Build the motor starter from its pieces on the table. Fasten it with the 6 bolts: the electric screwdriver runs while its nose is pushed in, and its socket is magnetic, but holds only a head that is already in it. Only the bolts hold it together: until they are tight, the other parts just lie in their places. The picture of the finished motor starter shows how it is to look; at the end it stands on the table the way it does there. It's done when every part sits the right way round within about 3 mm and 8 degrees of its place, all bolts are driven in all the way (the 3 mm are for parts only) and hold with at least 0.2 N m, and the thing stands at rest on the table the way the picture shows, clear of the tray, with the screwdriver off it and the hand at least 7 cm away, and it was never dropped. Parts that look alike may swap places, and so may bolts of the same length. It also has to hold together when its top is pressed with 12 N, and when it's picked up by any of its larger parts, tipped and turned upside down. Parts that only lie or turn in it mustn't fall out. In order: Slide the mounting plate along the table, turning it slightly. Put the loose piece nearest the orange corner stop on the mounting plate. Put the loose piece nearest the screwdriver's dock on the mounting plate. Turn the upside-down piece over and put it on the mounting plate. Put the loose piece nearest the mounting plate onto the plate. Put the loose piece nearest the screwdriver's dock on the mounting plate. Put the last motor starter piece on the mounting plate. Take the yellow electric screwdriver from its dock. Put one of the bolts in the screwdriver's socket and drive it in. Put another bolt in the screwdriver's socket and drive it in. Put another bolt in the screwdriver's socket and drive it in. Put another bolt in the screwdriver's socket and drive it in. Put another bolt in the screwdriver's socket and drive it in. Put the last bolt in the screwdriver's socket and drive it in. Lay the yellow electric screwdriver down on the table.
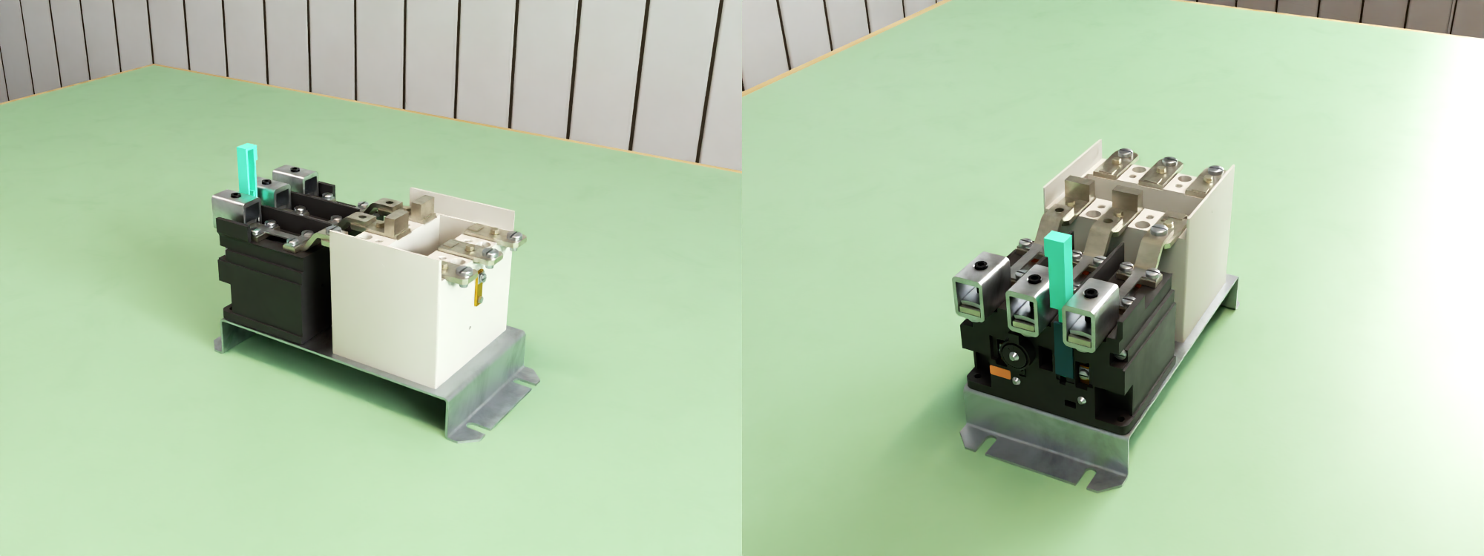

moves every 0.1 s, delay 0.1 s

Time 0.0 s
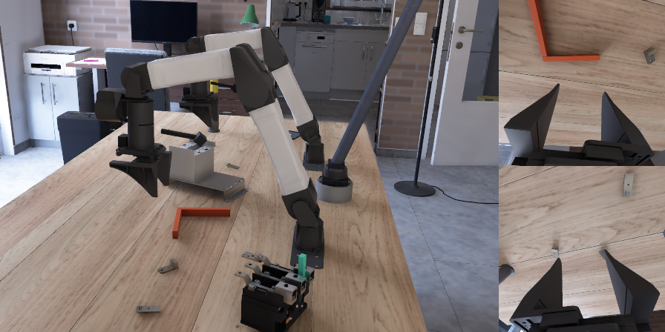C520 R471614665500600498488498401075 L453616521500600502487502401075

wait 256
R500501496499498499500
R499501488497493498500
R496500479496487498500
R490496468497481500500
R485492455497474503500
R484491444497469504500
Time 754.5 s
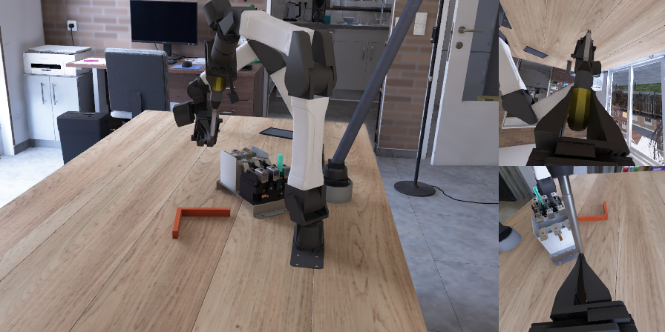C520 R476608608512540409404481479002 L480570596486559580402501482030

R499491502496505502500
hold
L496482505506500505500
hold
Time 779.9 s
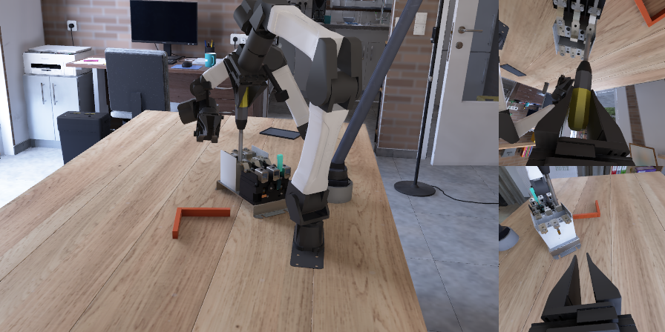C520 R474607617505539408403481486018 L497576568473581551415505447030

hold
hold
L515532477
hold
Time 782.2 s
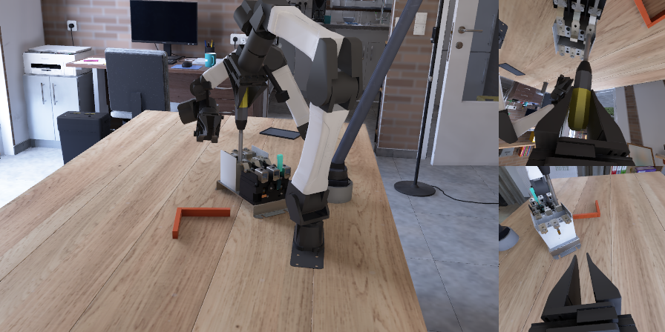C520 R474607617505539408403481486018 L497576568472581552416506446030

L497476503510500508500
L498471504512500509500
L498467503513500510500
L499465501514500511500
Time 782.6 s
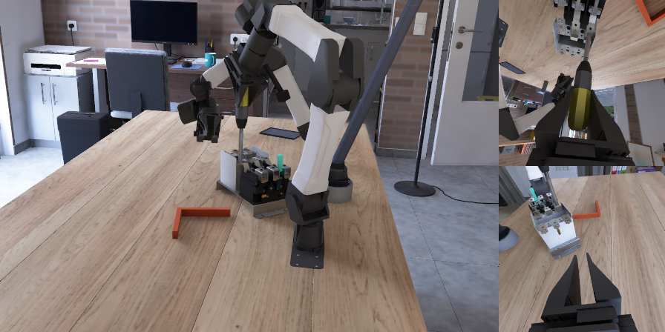C520 R474607617505539408403481486018 L498575567472580553416506446030

L500464499514500511500
L500470500512500510500
L498478501508500507500
L496487504505500505500
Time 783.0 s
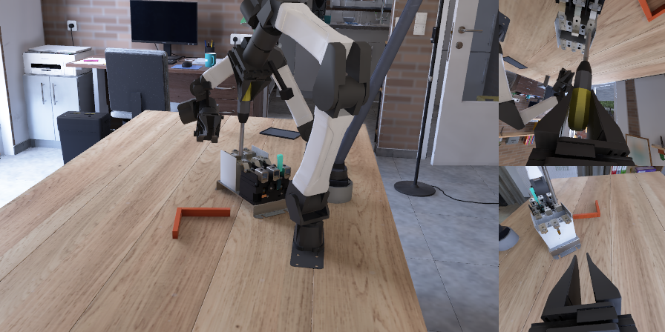C520 R474607617505539408403481486018 L499570565469576558416506446030

L495491505504500504500
L495492505503500504500
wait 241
L496491504504500503500
L497489502503500502500
L496485500503500503500
L492479499503500506500
L483469496504499513500
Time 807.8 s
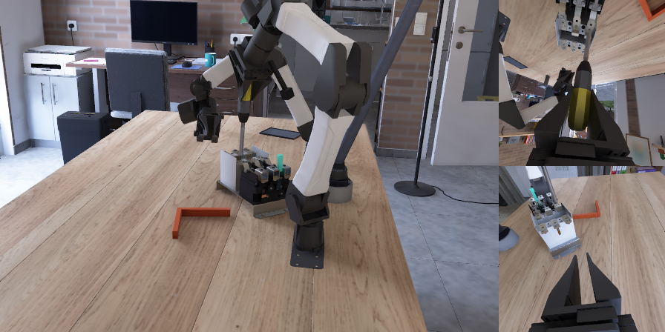C520 R474607617505539408403481486018 L499571565469576557416506446030

L470457493507496522500
L457456483505493528500
L446467469499490530500
L439474456493488531500
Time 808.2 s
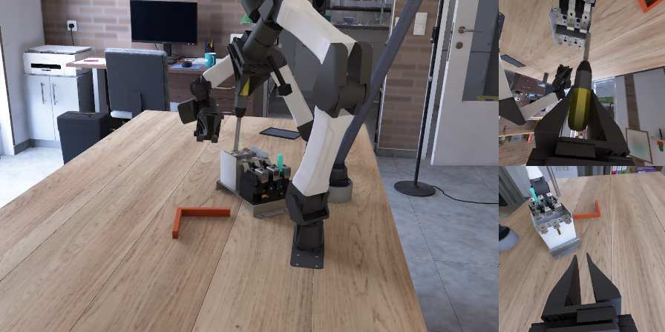C520 R474607617505539408403481486018 L496567563464574557416500446030

L437479447488487531500
L438490442481489527500
L439505441475490521500
L441514440471492516500
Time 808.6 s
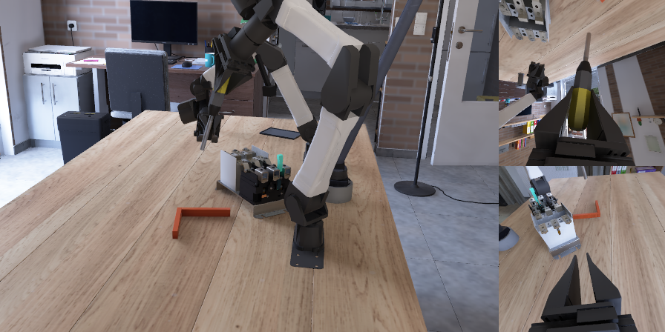C520 R474607617505539408403481486018 L482565550444570543425479437030

L447520439469494512500
L454524439467496507500
L461528437466497503500
L468530435466499499500
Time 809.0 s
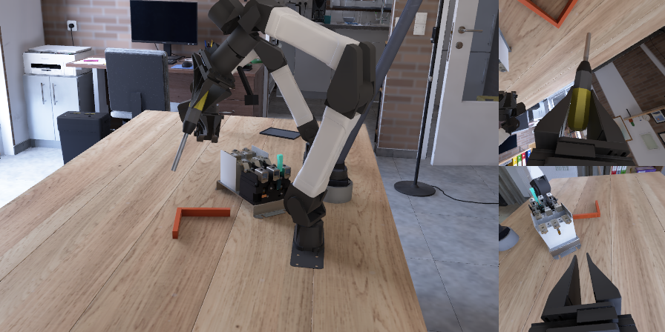C520 R474607617505539408403481486018 L470573532437576518432458440030

L473532433466500496500
L478532430466500492500
L483530428467501490500
L488527427468502487500
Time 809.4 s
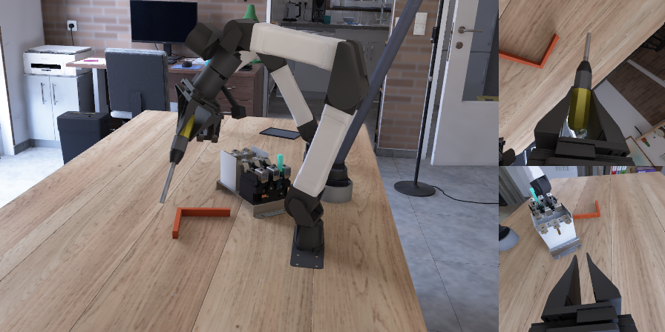C520 R474607617505539408403481486018 L465585515445583494428449452030

L493525426469503485500
L499524426470504482500
L505523427471506480500
L512523428474507477500
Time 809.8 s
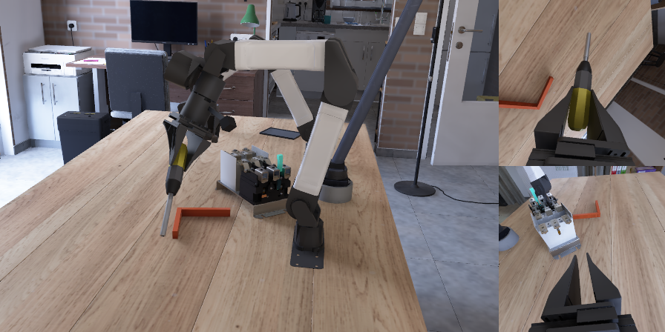C520 R474607617505539408403481486018 L465596495461588473419453464030

L517523429476508474500
L521525433480509472500
L523528438484509471500
L524529447488508472500
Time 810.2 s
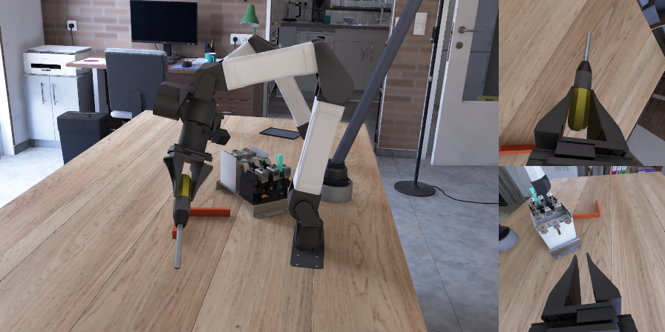C520 R474607617505539408403481486018 L471605477482589459409470473030

L522529456492507476500
L517527468495506482500
L509524481498505489500
L502519489499504495500
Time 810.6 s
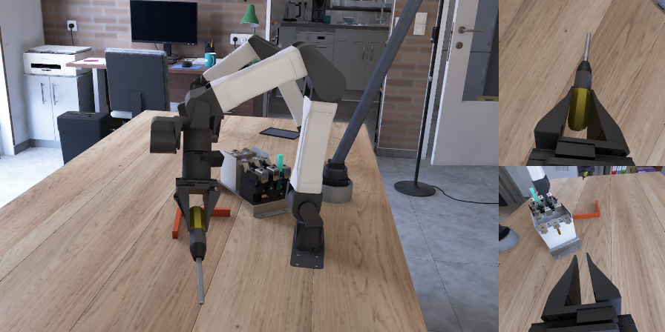C520 R474607617505539408403481486018 L480616465504590456403493478030

L497513494499503498500
L496508494
L496505494
hold
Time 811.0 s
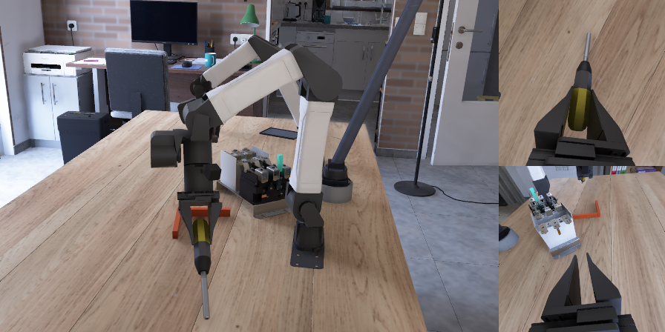C520 R474607617505539408403481486018 L481621464507590457402499481030

hold
hold
hold
L499501494496500500508
L497500494493500501500
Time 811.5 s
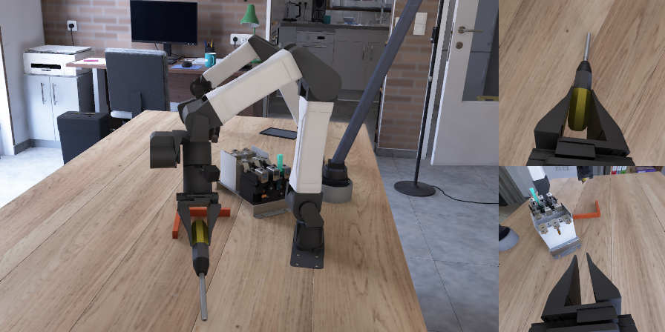C520 R474607617505539408403481486018 L480621464507590458402499481030

L496501495492499501500
L496504498
L496508499494499501500
L496512502
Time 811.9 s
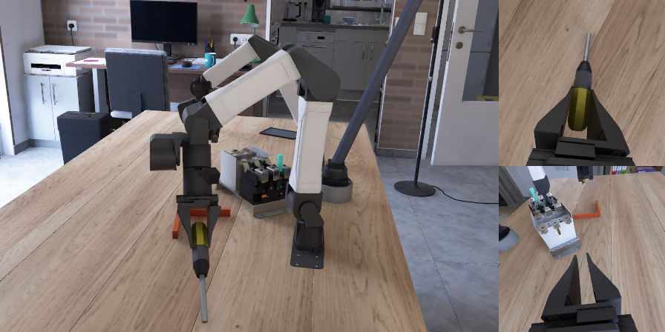C520 R474607617505539408403481486018 L480622465507590457402498481030

L497516503496500501500
L497519505498500501500
L497523506
L497526506501499502500
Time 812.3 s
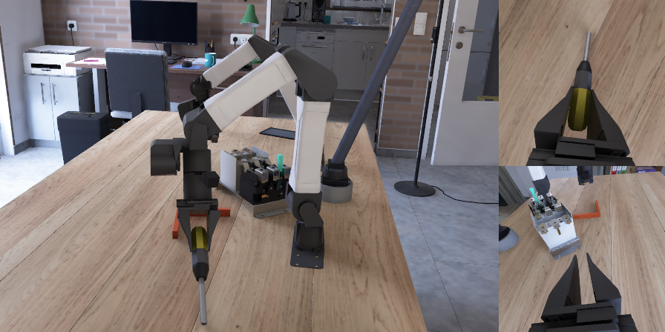C520 R474607617505539408403481486018 L480626466507589455402499482030

L496526506
L496525505
L496524504499499502500
L498523503498499501500
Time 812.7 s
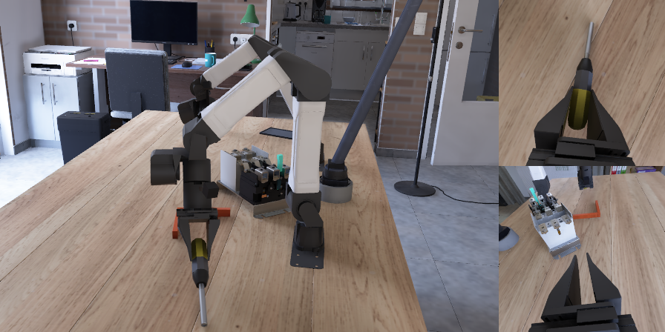C520 R474607617505539408403481486018 L480632467507589455402499482030

L499520502496499501500
L499517501495499500500
L500514500494499500500
L501512500494499500500
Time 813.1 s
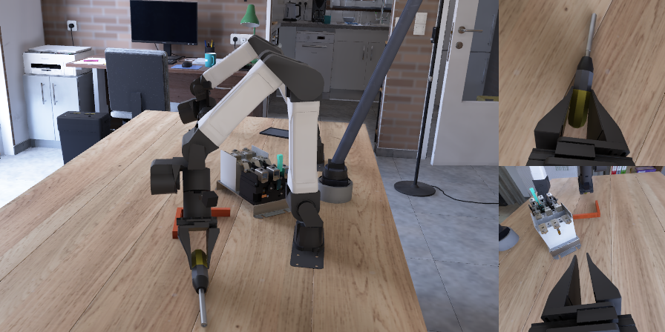C520 R474607617505539408403481486018 L480636468508588454402499482030

L502512500495499500500
L502512500
L502512500
L502512500499499500500
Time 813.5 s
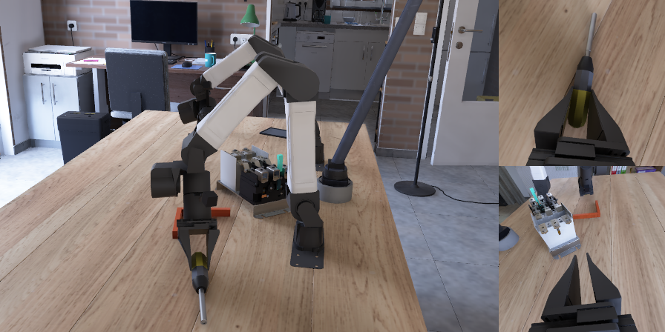C520 R474607617505539408403481486018 L480637468508586449402499482030

hold
hold
hold
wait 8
L501511501
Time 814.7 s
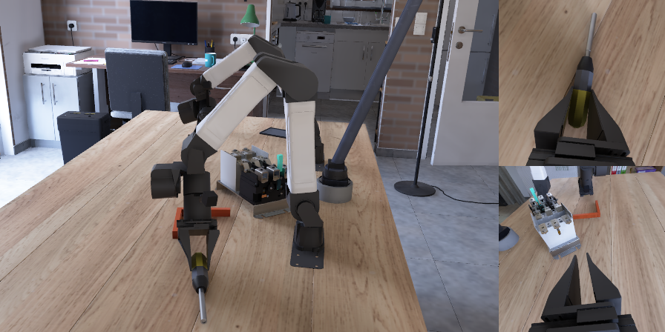C520 R474607617505539408403481486018 L480637468509585448402499482030

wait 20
L501510501
L500505501501500501500
L499500501501500501525
L499499501
hold
hold
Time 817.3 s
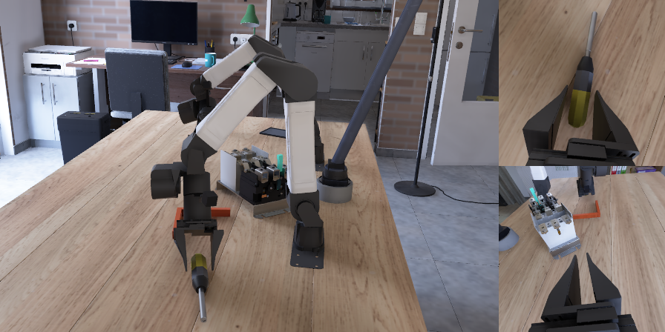C520 R474607617505539408403481486018 L480637468509585448402499482055

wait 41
R500498500500500501500
hold
hold
hold
hold
hold
hold
hold
hold
hold
hold
hold
L498499501
L497494500500500503500
L496489500499500506500
L494485500499500508500
L493482499499500509500
L495482499499500509500
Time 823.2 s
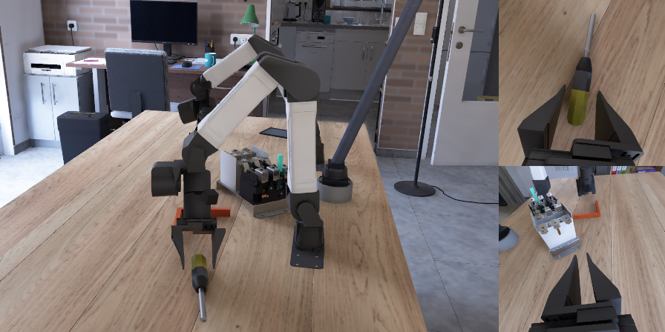C520 R475607617505539408403480486018 L479635468506585448402496482055

L497483500499500507500
L498482501
L500480502498499503500
L503477501497499500500
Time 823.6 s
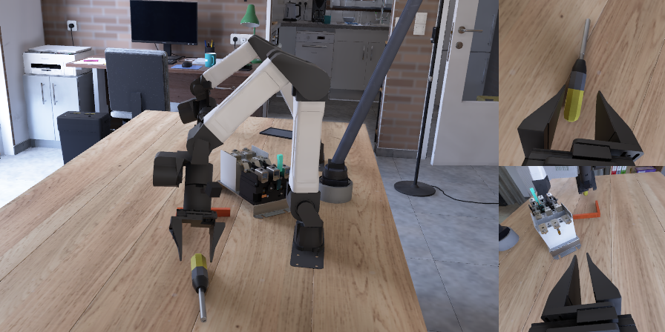C520 R475607617505539408403480486018 L478631468500585447402489483055

L504474501497500498500
L503475502497500495500
L502480502498501493500
L502484502498501492500
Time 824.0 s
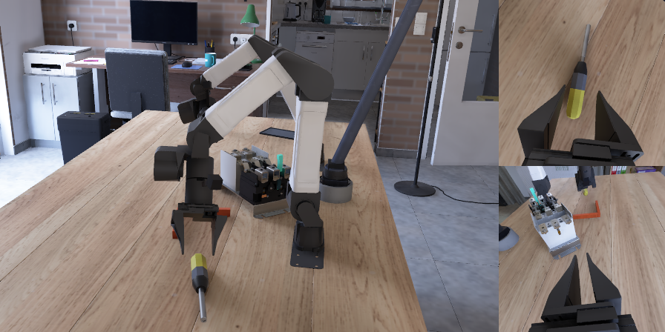C520 R475607617505539408403480486018 L479628468503585447402492483055

hold
L502492501
hold
L500497500499500498500
